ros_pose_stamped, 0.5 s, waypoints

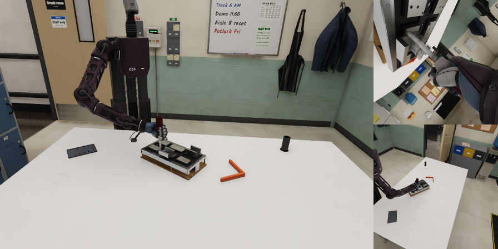R 562 0 173, 95 30 -10, -31 94 -16, 0, tips 31 55 86, 16 28 62, 4 27 62, -7 23 59, -18 23 58. Base. Camera 1461 -366 671, -81 43 -41, 46 89 2
pose: {position: {x: 0.5619, y: -0.0003, z: 0.1730}, orientation: {x: -0.173, y: 0.722, z: 0.047, w: 0.669}}
gripper: {position: 0.0000}
thumb: {thumb_x: 0.0306, thumb_y: 0.0546, thumb_z: 0.0857}
index: {index_x: 0.0161, index_y: 0.0281, index_z: 0.0624}
middle: {middle_x: 0.0045, middle_y: 0.0267, middle_z: 0.0621}
ring: {ring_x: -0.0071, ring_y: 0.0229, ring_z: 0.0593}
little: {little_x: -0.0175, little_y: 0.0227, little_z: 0.0582}
base: {forward: 0.0000, left: 0.0000, turn_left: 0.000}

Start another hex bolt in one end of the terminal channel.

pose: {position: {x: 0.5619, y: -0.0003, z: 0.1710}, orientation: {x: -0.174, y: 0.723, z: 0.047, w: 0.667}}
thumb: {thumb_x: 0.0285, thumb_y: 0.0571, thumb_z: 0.0839}
index: {index_x: 0.0182, index_y: 0.0382, index_z: 0.0450}
middle: {middle_x: 0.0050, middle_y: 0.0368, middle_z: 0.0467}
ring: {ring_x: -0.0084, ring_y: 0.0348, ring_z: 0.0427}
little: {little_x: -0.0187, little_y: 0.0348, little_z: 0.0374}
